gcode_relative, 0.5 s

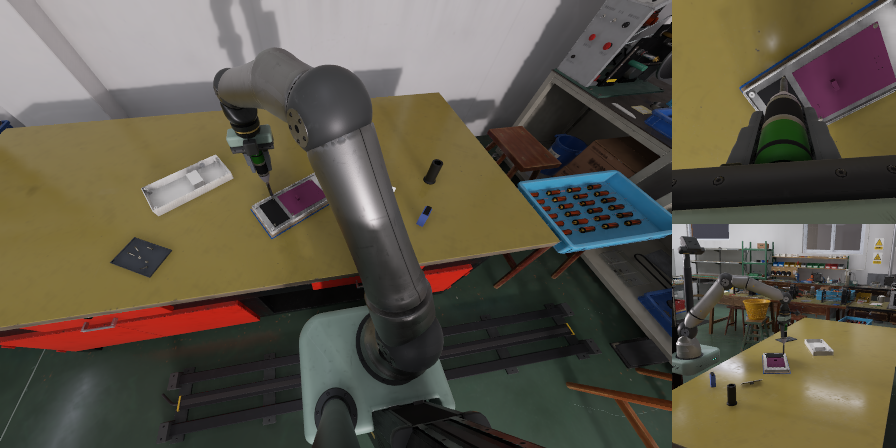R 555 279 172, -1 0 -100, 3 -100 0, 37. Base. Camera 3 139 643, 55 -9 -83, -16 -99 0

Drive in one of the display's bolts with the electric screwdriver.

G91 G1 X-0.9 Y-0.7 Z-12.3 A0.0 B0.0 C0.0 S27.1
